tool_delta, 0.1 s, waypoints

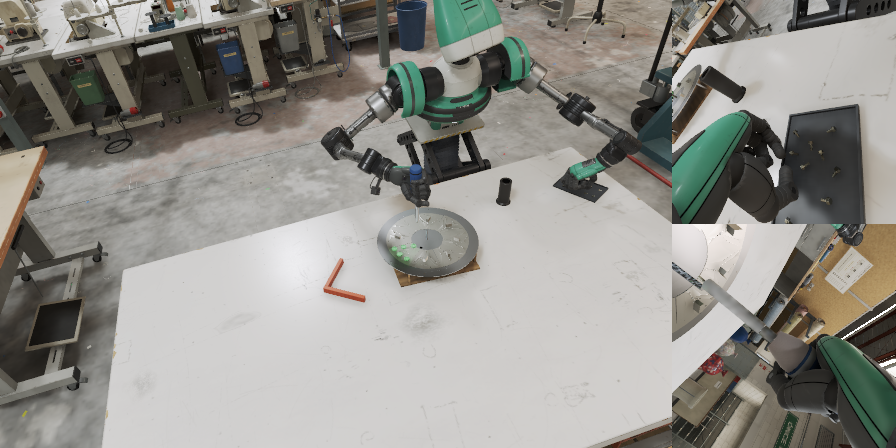R 141 834 1009, 21 11 -97, 97 12 22, 0, tips 36 65 102, 20 36 70, 6 35 70, -9 31 66, -21 29 65. L 692 1053 1262, -2 100 -5, 97 1 -25, 2, tips 18 -35 107, 18 -60 108, 6 -43 74, -10 -40 66, -21 -39 59. Base. Camera 1064, -8 66 75, 99 13 0

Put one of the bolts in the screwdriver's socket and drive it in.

R531465499504497497500t498505497i502508486m500507482r498509483l499510483 L506509502499505500501t500500500i500500500m500500500r500500501l500500500 B499500500
